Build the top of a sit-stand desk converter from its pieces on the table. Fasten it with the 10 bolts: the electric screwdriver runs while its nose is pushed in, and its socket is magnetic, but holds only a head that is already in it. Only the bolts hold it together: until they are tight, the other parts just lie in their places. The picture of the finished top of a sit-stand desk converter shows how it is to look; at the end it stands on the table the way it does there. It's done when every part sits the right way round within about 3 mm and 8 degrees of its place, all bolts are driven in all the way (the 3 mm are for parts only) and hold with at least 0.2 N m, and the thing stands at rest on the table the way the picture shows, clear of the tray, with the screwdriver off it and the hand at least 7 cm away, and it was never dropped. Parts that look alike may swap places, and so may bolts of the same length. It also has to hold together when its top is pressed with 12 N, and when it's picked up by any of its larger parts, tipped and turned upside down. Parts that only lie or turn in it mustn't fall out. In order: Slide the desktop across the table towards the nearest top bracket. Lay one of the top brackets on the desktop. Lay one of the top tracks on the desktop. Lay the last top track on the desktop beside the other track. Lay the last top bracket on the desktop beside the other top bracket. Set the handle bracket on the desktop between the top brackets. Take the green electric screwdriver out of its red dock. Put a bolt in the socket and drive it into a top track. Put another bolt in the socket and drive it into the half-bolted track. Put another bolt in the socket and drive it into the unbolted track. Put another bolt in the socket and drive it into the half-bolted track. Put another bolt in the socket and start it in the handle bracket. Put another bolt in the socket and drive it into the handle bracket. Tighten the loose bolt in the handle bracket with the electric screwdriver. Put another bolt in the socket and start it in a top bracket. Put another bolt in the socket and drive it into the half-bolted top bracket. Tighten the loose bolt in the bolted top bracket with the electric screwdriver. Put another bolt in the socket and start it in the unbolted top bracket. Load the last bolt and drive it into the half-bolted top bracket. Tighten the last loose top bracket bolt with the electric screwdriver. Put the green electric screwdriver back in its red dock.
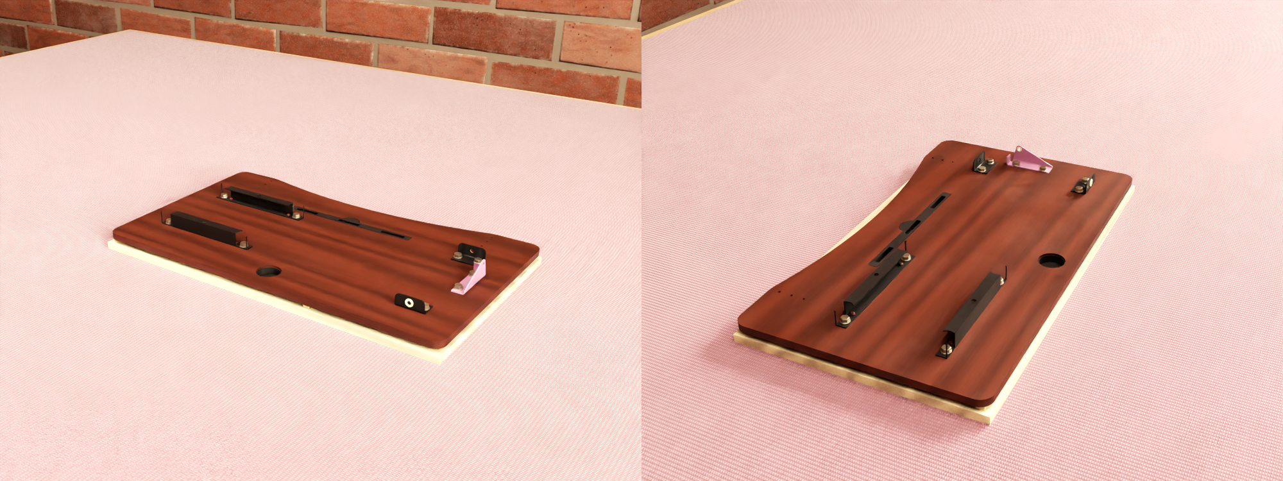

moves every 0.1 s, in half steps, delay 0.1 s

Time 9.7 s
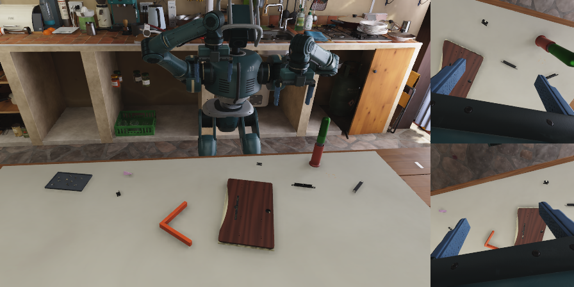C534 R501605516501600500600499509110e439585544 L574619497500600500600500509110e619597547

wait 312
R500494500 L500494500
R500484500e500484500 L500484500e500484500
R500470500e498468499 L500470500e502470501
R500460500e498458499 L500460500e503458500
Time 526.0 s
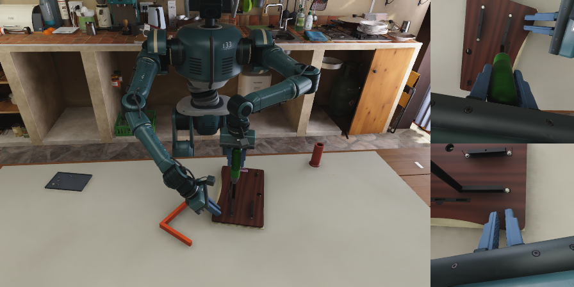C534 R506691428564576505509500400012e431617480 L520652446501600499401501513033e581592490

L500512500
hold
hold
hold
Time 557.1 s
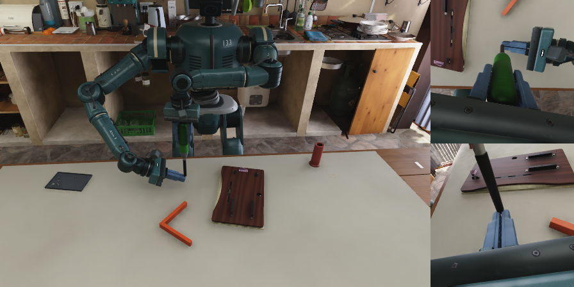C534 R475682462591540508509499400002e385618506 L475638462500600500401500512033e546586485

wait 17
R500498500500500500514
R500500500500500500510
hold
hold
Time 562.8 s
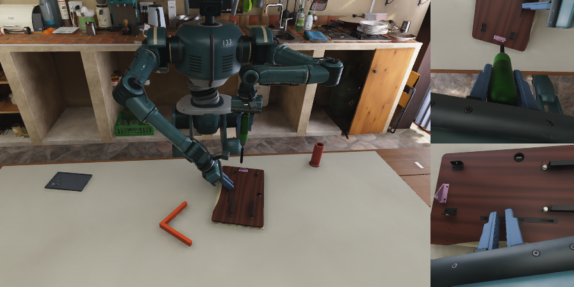C534 R520691462565576505508500400012e430600476 L531644492500600500401500512033e605590505

hold
hold
hold
hold
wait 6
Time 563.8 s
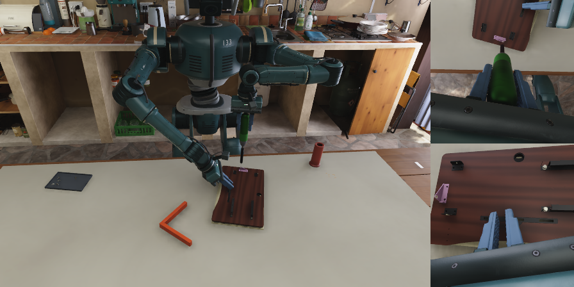C534 R520691462565576505508500400012e430600476 L531644492500600500401500512033e605590505

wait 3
L499500494
L500502490
L498502489
L498502489
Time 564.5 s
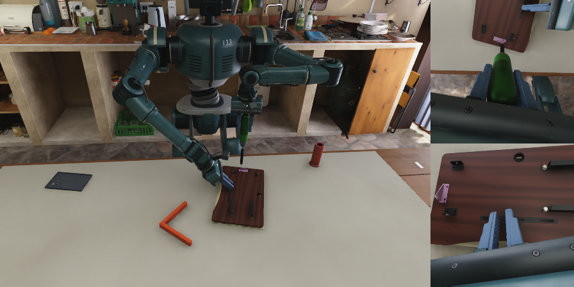C534 R520691462565576505508500400012e430600476 L531645491500600500401500512033e605591504

L498504489
L497504490
L497504493
L499504494
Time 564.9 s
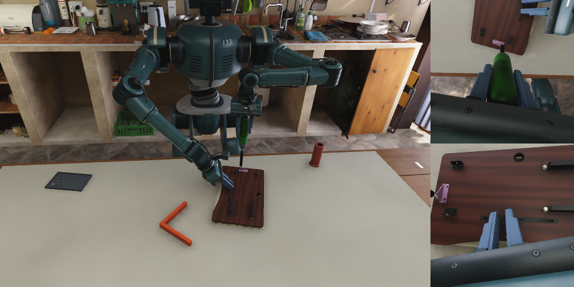C534 R520691462565576505508500400012e430600476 L530646489500600500401500512033e604591504

L501506496
L501508496
L501510496
L501510498
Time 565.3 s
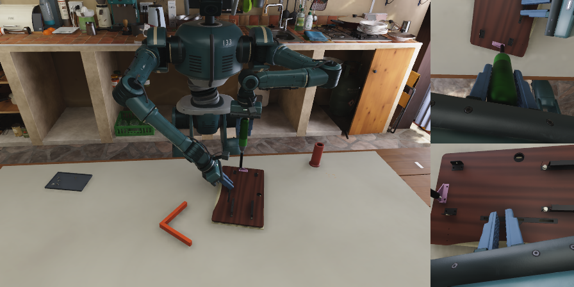C534 R520691462565576505508500400012e430600476 L530648488500600500401500512033e604592504

L500508500
L500506500
L498506499
L498506499
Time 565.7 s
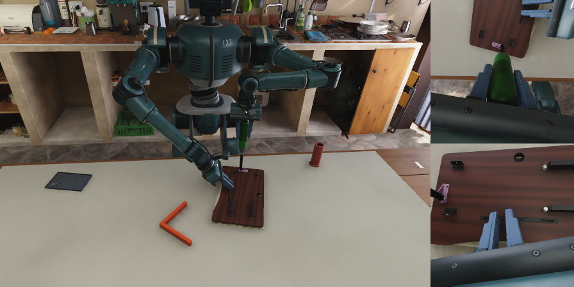C534 R520691462565576505508500400012e430600476 L530650488500600500401500512033e604593504

R500500500 L500498500
hold
hold
hold
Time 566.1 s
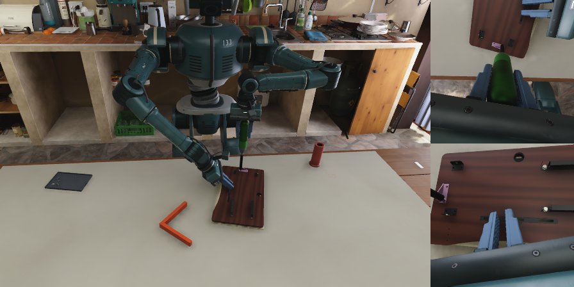C534 R520691462565576505508500400012e430600476 L530650488500600500401500512033e604593504

hold
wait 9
L502500501499500502500
hold
L499502502
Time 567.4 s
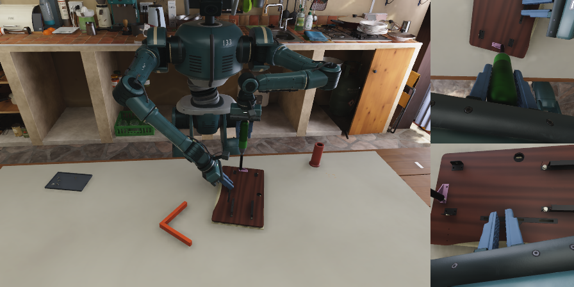C534 R520691462565576505508500400012e430600476 L530650488500600500401500512033e604594504

L497502500
L496500499
L497500498
L501502496
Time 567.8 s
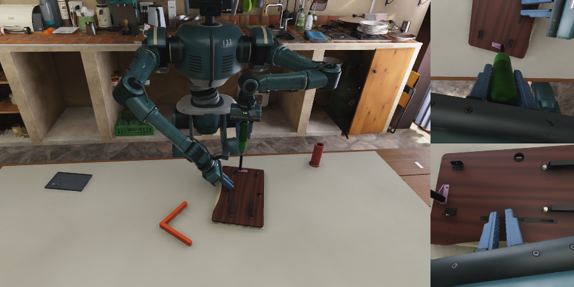C534 R520691462565576505508500400012e430600476 L530650488500600500401500512033e604594504

L504502495
L503502500
L503502502
L502500504
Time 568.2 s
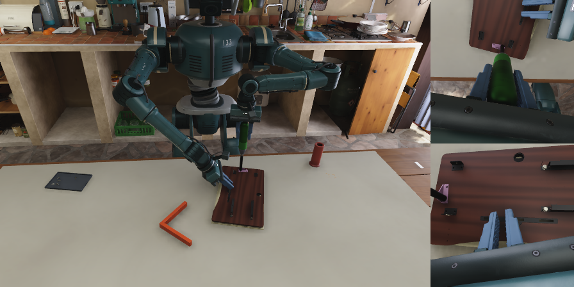C534 R520691462565576505508500400012e430600476 L530651488500600500401500512033e604594504

L502502504
L498502503
hold
L497500500
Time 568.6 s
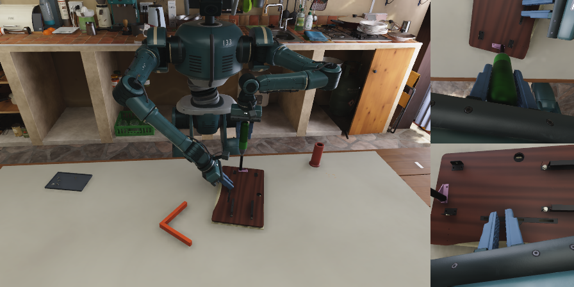C534 R520691462565576505508500400012e430600476 L531651488500600499401500512033e604594504

L498500499
hold
L501500498
hold
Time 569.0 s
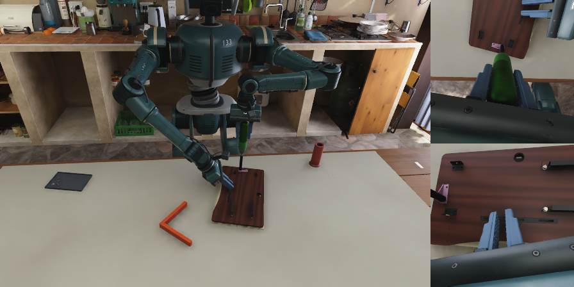C534 R520691462565576505508500400012e430600476 L530651488500600500401500512033e604594504

hold
hold
hold
Le497558508
hold
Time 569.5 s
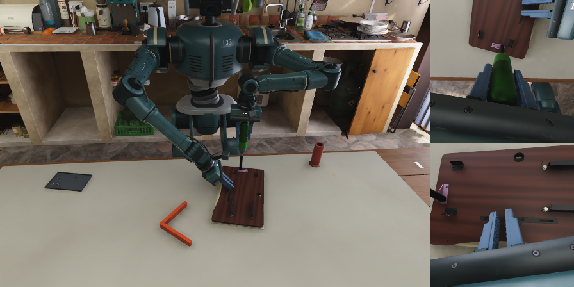C534 R520691462565576505508500400012e430600476 L530651488500600500401500512033e604594504

hold
hold
hold
hold
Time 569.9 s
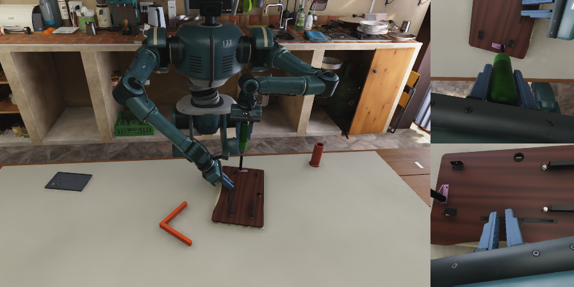C534 R520691462565576505508500400012e430600476 L530651488500600500401500512033e604601505

hold
L500502503
L504500505
L504500505
L500500503
L497500500
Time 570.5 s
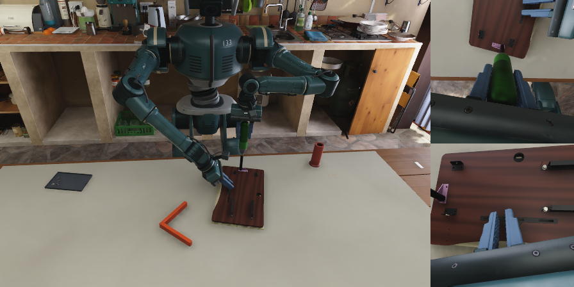C534 R520691462565576505508500400012e430600476 L531651488499600499401499512033e604601506

L496500499
L498500496
L501502496
L504502498
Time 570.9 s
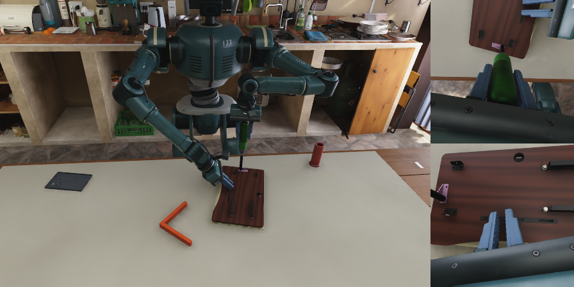C534 R520691462565576505508500400012e430600476 L530651488500600500401500512033e603601505

L504500501
L503500502
L502500504
L499500504
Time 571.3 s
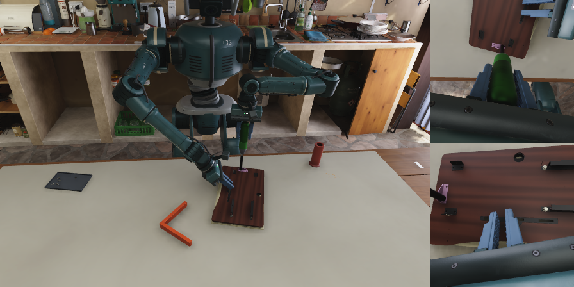C534 R520691462565576505508500400012e430600476 L531651488499600500401499512033e604601506

L498502503
L497502500
L498500499
hold
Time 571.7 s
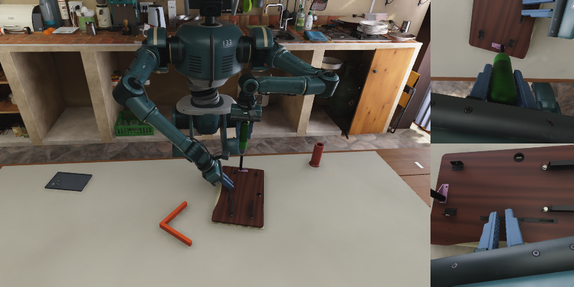C534 R520691462565576505508500400012e430600476 L531651488500600499401500512033e604602505

hold
L500502500
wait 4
Le494540508
hold
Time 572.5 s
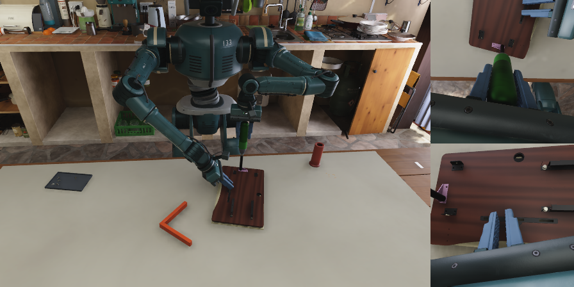C534 R520691462565576505508500400012e430600476 L531651488500600499401500512033e604602505

hold
hold
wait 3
L501502498
L501504498
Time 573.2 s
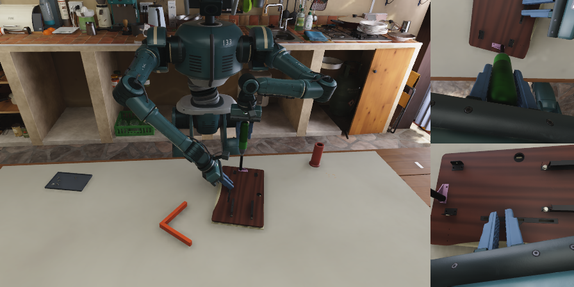C534 R520691462565576505508500400012e430600476 L531651488500600499401500512033e603606506

L500506500
L500506500
L502506501
L502508501
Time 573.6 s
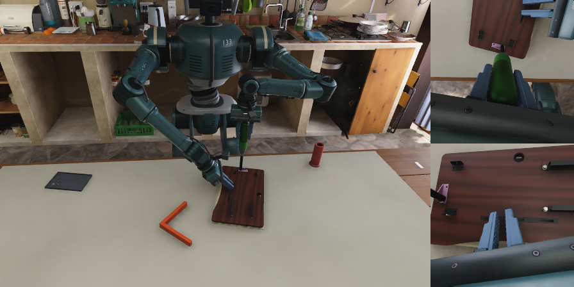C534 R520691462565576505508500400012e430600476 L531651488500600500401500512033e603607506

hold
hold
hold
hold
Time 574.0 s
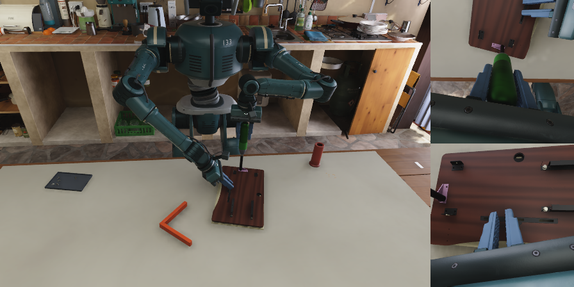C534 R520691462565576505508500400012e430600476 L531652488499600499401500512033e603607507

hold
hold
hold
hold
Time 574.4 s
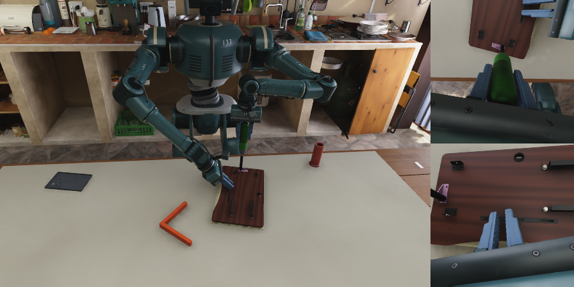C534 R520691462565576505508500400012e430600476 L531652488499600499401500512033e603607507

hold
hold
hold
hold
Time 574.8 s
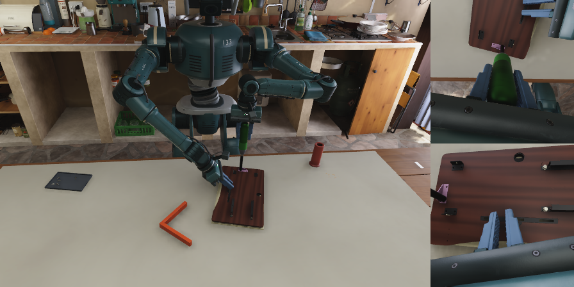C534 R520691462565576505508500400012e430600476 L531652488499600499401500512033e603607507

hold
hold
hold
hold
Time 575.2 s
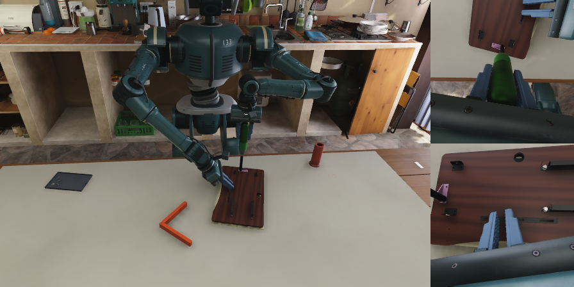C534 R520691462565576505508500400012e430600476 L531652488499600499401500512033e603607507

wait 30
R500502500 L500500500
R500506500 L500494500
L500486500
L500474500
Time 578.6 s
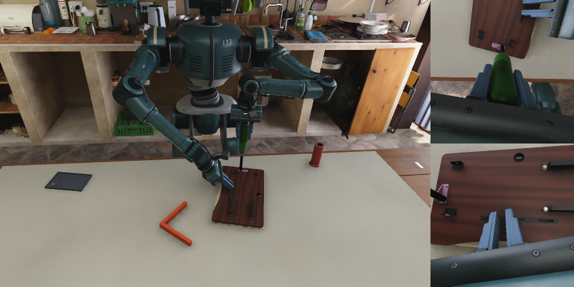C534 R520691462565576505508500400012e430600476 L531651488500600499401500512033e603607506

L501460506
L501452513e501470491
L501456516e505462494
L502468514
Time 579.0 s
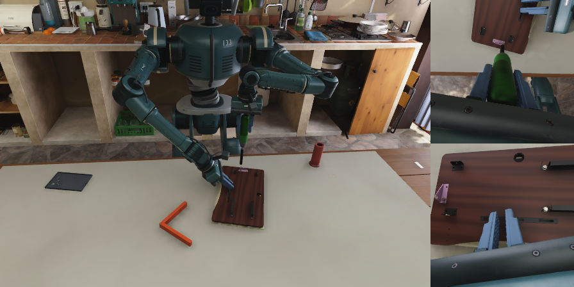C534 R520691462565576505508500400012e430600476 L531643490500600499401500512033e603603505

R500496500 L500482510e504478498
R500478500 L499492504
R499458502
R496446502
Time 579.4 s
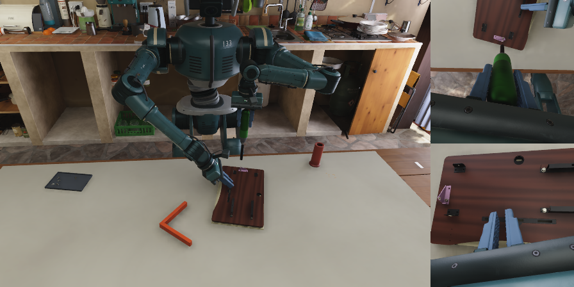C534 R520688462565576505508500400012e429598476 L531640492500600500401500512033e604598505

R472454502501500506500
R437472499502500511500
R410488499501502516500
R397500502500502517500 L500498500
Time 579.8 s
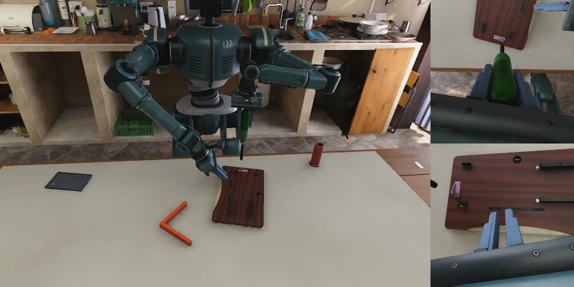C534 R510680462561579505508500400012e425587476 L531640492500600500401500512033e604598505

R392506506502502518500
R388506508502502518500
R389504506502500518500e435478525
R393506504502500518500e429494530
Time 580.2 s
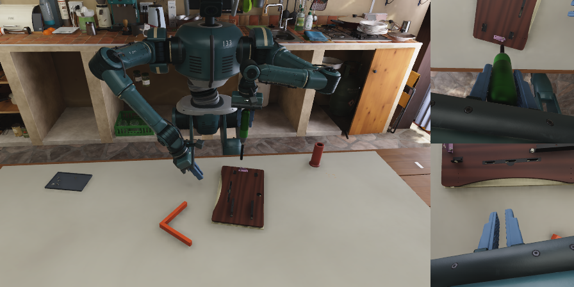C534 R484680464548587504506502400012e410577481 L531640492500600500401500512033e604598505

R393508504500502520500e425506535
R395506505500502520500e422512543
R393502501502502518500e420516549
R391504500502502518500e423524555
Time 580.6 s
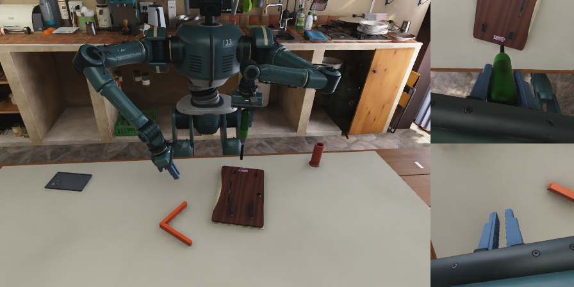C534 R462682465536593505504503400012e394580490 L531640492500600500401500512033e604598505

R389504496499502519500e429526557
R392504496499502519500e434530561 Le498502499
R394500497499502519500e444528561
R394502503500502520500e451532561
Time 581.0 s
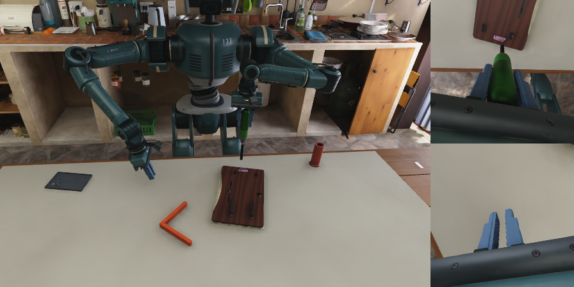C534 R441682464525597503502503400012e382584500 L531640492500600500401500512033e604597505

R397498499500502520500e459522557 Le498496499
R397502499502502518500
R394504500499502519500
R394506503499502519500
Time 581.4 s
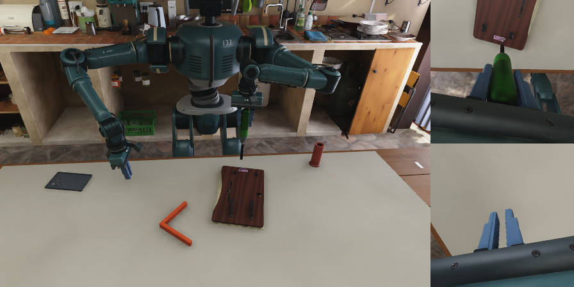C534 R419682464511599504500504400012e373588512 L531640492500600500401500512033e604598505

R394502503499502519500
R394502507500502520500
R392502506500504520500
R393502504499504519500
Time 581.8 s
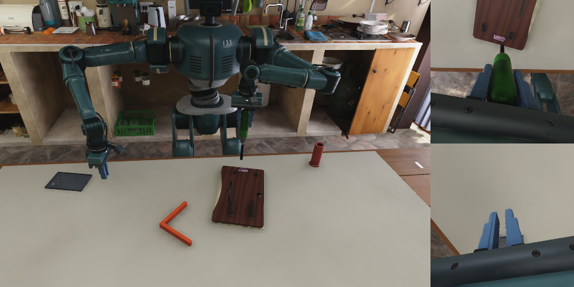C534 R396683465497600503498503400012e369589520 L531640492500600500401500512033e604598505

R392502503499502519500
R389502503499502519500
R391502500499502519500
R394500497499502519500
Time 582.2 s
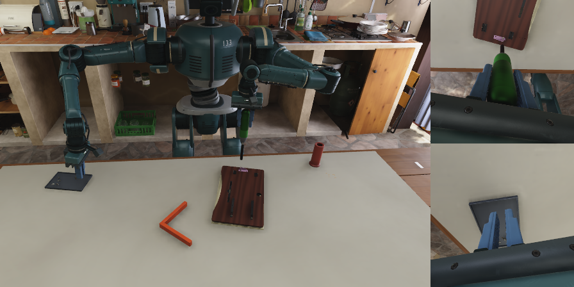C534 R372683466484599502496502400012e366589526 L531640492500600500401500512033e604598505

R390500499499502519500
R386504504499502519496
R405514505498502516500
R433526504498502513500
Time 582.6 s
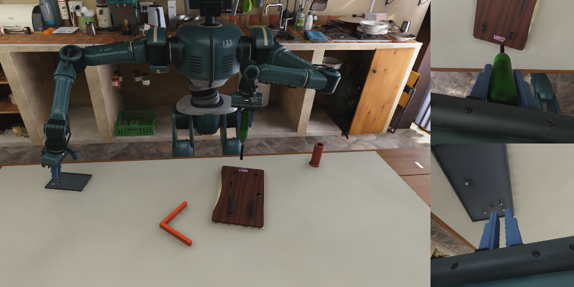C534 R348684466471596502494500400006e366590528 L531640492500600500401500512033e604598505

R461532499499500509500
R482532497
R496522499
hold
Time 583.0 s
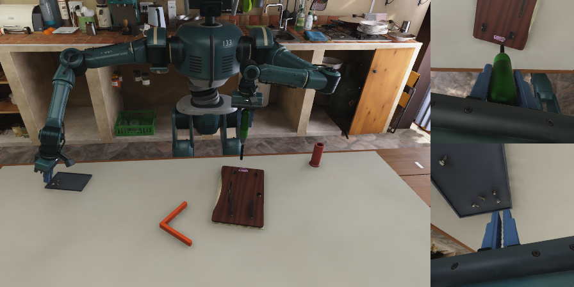C534 R341691466466594502494500400005e367592525 L531640492500600500401500512033e604598505

hold
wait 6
R500502500
hold
R500500500
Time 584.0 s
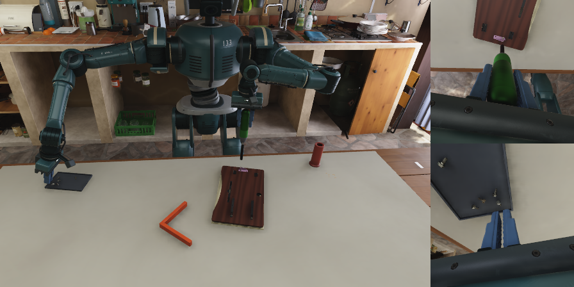C534 R341691466466594501494499400005e367593524 L531640492500600500401500512033e604598505

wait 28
R500502500500500503500
R500506500501498506500
R500508500500496507500
R500508500499496509500
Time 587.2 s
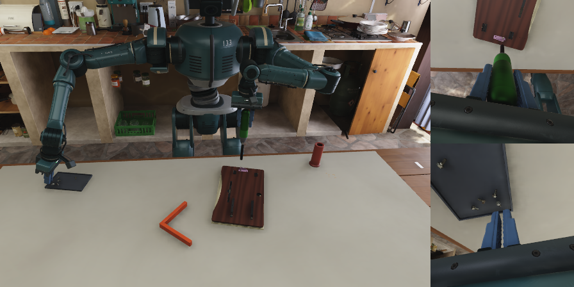C534 R341692466464593501495500400005e368593523 L531640492500600500401500512033e604598505

R500508500500496510500
R502508501500496510500e501510498
R502508501500498507500
hold
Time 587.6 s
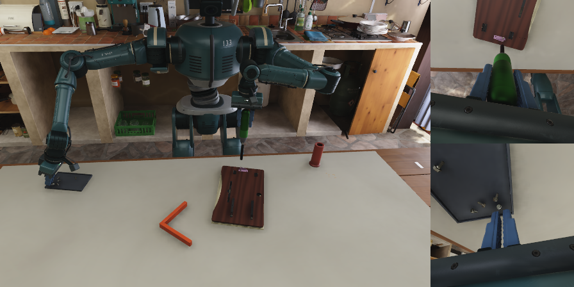C534 R341694466458591500497499400005e368594523 L531640492500600500401500512033e604598505

R501504498
R500506500
R500506500
R500500500
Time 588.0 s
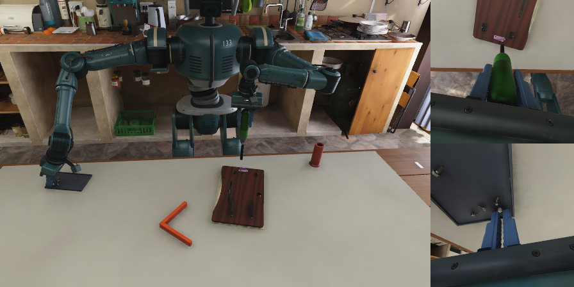C534 R342695466457590500498499400005e368595522 L531640492500600500401500512033e604598505

hold
hold
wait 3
R500500500500500500495
hold
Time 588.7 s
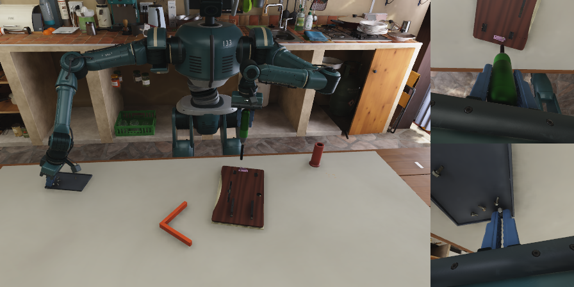C534 R342695466457590500497499400005e368595522 L531640492500600500401500512033e604598505

hold
hold
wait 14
R499492502 L492496497
R497474500 L477490488
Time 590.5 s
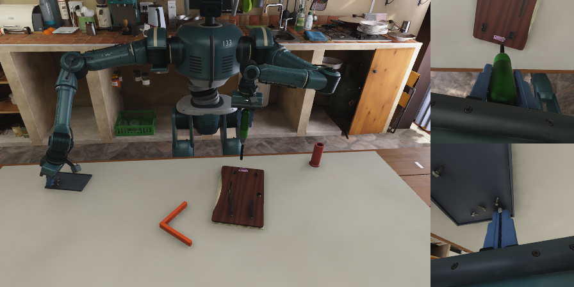C534 R342694466457590500497499400002e368595522 L531640492500600500401500512033e604598505

R508460499501498498500 L455484477
R528456498501498491500 L433478466e439466451
R556466501503498482500 L420472457
R583484501503498472500 L414470455
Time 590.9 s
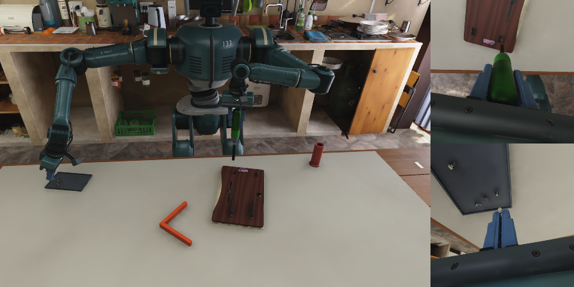C534 R348686466463593500499500400002e366592529 L518636485500600500401500512033e591593495

R604496499503498468500e501490498 L413472457
R612496495503498465500 L413474457
R612496495503498465500 L413474457
R612500495503498465500 L410472457
